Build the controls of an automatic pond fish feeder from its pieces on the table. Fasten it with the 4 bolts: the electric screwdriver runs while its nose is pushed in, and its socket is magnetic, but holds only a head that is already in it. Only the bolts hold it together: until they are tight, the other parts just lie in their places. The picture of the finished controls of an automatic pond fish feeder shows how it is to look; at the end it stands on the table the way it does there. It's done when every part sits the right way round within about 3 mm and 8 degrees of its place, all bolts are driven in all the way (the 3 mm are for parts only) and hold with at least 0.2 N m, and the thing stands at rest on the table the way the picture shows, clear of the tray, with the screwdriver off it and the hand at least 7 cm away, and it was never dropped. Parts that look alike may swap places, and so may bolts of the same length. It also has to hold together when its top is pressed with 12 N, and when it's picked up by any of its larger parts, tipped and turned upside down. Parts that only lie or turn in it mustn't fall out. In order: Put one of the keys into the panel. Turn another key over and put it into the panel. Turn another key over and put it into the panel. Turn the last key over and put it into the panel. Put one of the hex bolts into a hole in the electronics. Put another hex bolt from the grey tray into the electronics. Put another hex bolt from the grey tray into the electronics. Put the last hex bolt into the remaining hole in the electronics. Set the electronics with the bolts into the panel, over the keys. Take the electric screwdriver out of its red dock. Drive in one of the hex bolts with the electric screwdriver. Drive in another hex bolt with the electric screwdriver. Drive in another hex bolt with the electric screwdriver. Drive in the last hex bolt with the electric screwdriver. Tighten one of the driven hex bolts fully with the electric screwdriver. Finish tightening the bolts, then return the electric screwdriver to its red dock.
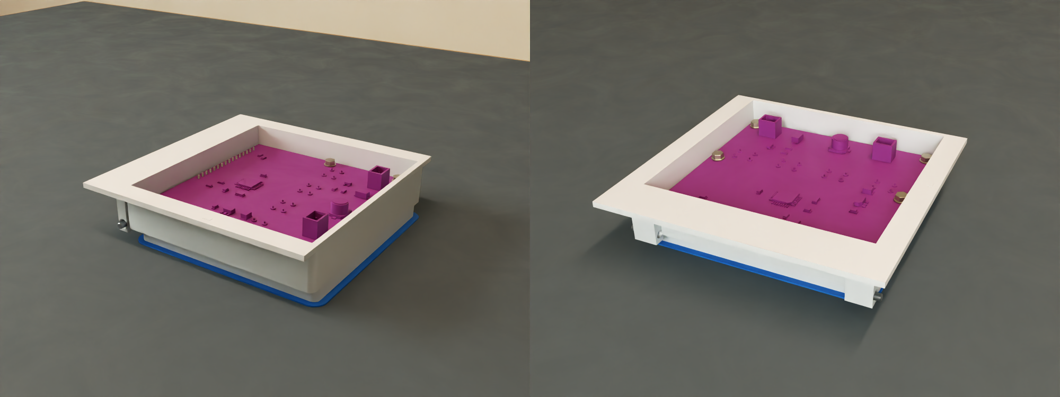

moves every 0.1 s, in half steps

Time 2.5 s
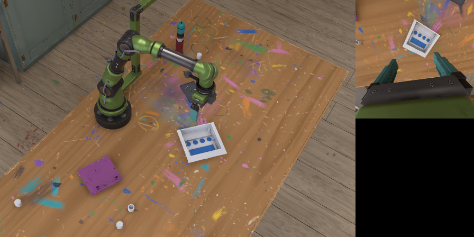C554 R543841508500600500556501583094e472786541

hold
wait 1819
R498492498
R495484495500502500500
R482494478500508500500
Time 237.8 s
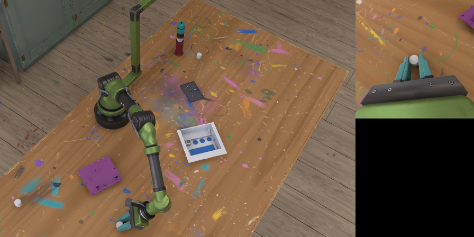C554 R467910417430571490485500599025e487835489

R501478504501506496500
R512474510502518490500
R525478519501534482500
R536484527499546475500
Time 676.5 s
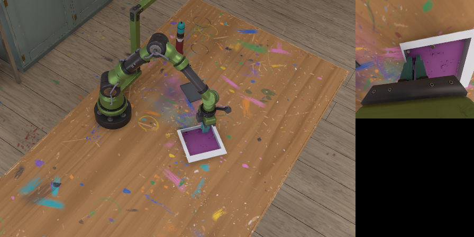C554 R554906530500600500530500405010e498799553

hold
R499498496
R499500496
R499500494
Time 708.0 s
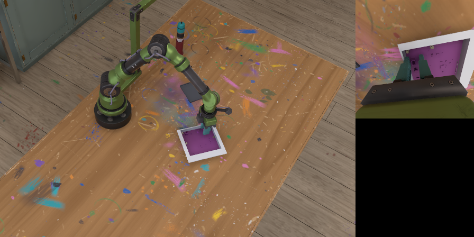C554 R554906530499600501529501404021e499799552

hold
hold
hold
R498492498
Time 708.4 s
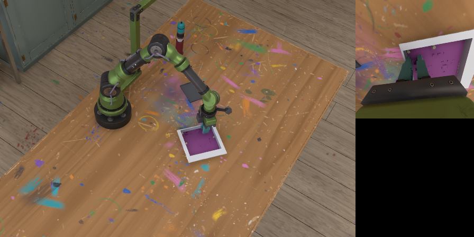C554 R554906530499600501529501404016e499799552

R498478498
R500460500
R502442502500498500500
R500434508500486502500
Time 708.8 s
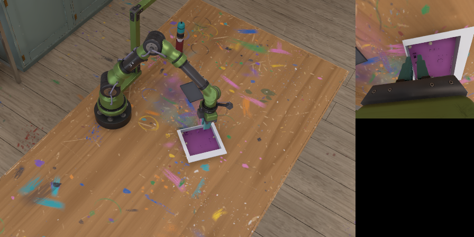C554 R554896530499600501531501405016e495796553

R501434518497466504540
R503442527497450506540
R503450529495444507540
R502458531494440509540
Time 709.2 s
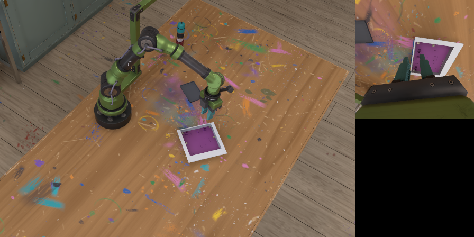C554 R555884536495600496564500423036e489793554

R500464531494438509536
R500470533493438507500
R500472533493440505500
R499474535491440502500
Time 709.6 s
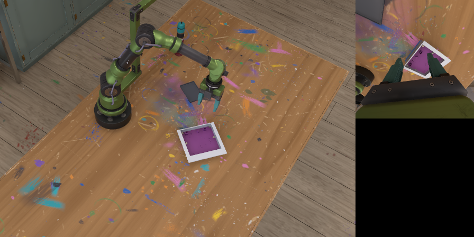C554 R555877543494599488591501460064e486791556

R499476538491438502500
R501476537491438502500
R502476533492440500500
R500476533490440500500
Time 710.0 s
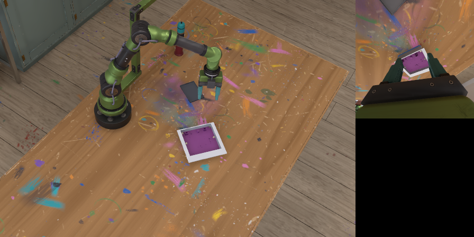C554 R555871551501598480600500505064e482789558

R499476535490438498500
R499476536492438498500
R499476535493440497500
R498478534491440496500
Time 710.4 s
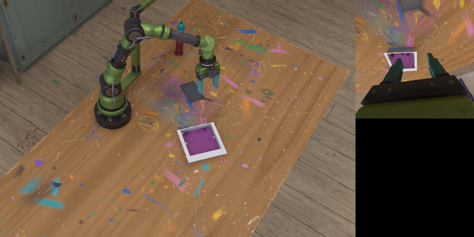C554 R555866558513596477587500550064e475786558

R499476535491438494500
R501478535493440493500
R503480535495440493500
R503480537495440493500
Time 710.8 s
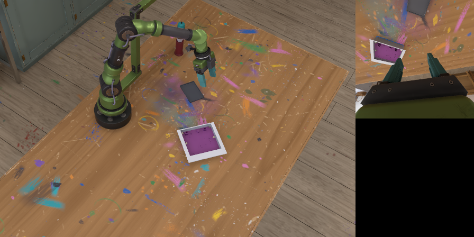C554 R555862566528594481555500583064e468784557

R501476535495440493500
R501476535498438491500
R501476535500438492500
R501476535500440492500
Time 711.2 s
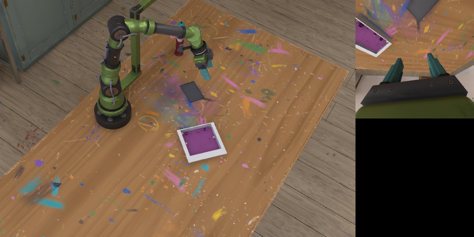C554 R555856574539592495512500599064e461782555

R501476535500440490500
R502476533500438490500
R503478529502438490500
R503476529504438491500
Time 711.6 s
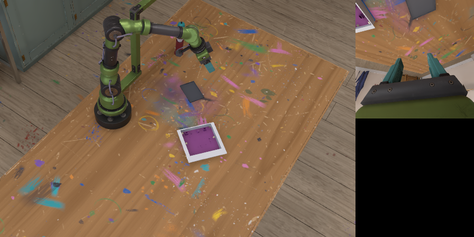C554 R555851581543589516467500594064e457782554

R502476531504438491500
R499476535504438491500
R499480535505438493500
R500480533505438493500
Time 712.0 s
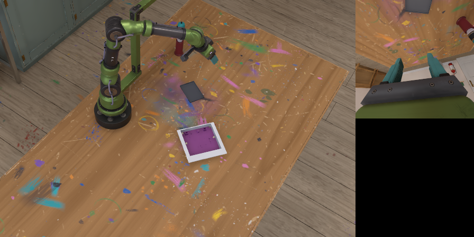C554 R555847588536585538428500569064e458782554

R502478533507438493500
R502478533509436496500
R502476533509436496500
R502476533509438496500
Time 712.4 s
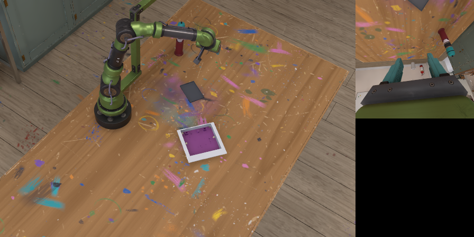C554 R556841595516581556404499529064e468784554

R499478535509438496500
R499478535509438498500e568524507
R501478535510438500500
R499480535510442502500
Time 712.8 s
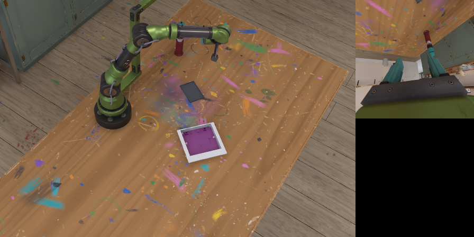C554 R556837603489577562401499483064e483789555

R499482526508448502500
R498484522506458501500
R499488516506472501500
R498494510504484501500
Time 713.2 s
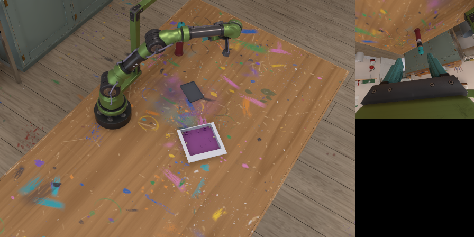C554 R555834607471574560410500457064e496797555

hold
hold
R500500500
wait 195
R500502502498500500500
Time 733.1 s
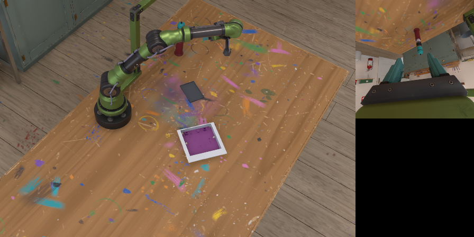C554 R555834607471574560410500456064e497798556

R496510509496498499500
R492520519493494497500
R488534530489490494500
R483546544483486491500
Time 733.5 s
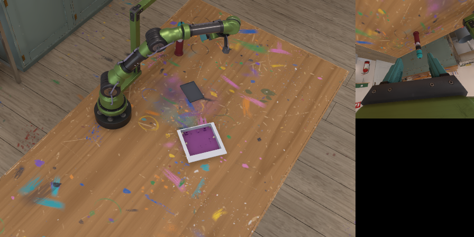C554 R553839612470579553413500451064e496798558

R478556553480482488500
R476562561476480485500
R475562566477480483500
R475562568479480484500
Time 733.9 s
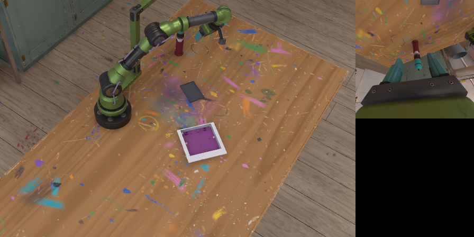C554 R548852626473590534421500438064e496798567

R473566566479480482500e501510539
R470564561481482482500e505512527
R465554554486488487500e505510517
R464546548492492490500e506508511
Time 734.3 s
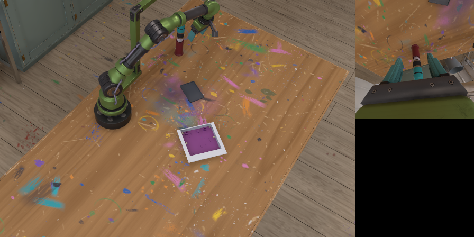C554 R541865639480596520429500430064e496801574

R465538544495494495500e509510506
R470530537e511512504
R477520526
R484512517500500498500e504504501
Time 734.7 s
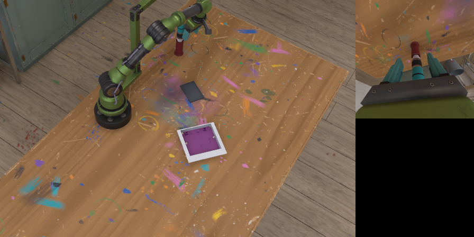C554 R535871646481597518430499428064e498803575

R492504509
R500502502500500500500
R500500500
hold
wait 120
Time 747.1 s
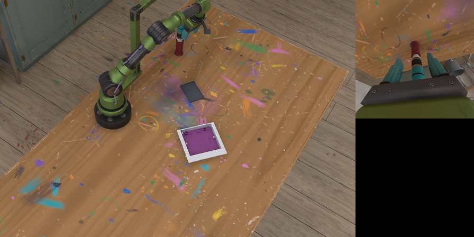C554 R535872646481597518431500428064e498803575

R497502504
R490506510
R478512520e506506503
R470516529
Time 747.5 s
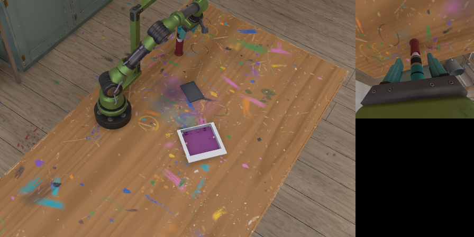C554 R531873650481597518431500428064e499804576

R467518532e509512506
R465520532
R472522527
R480520521e509512508
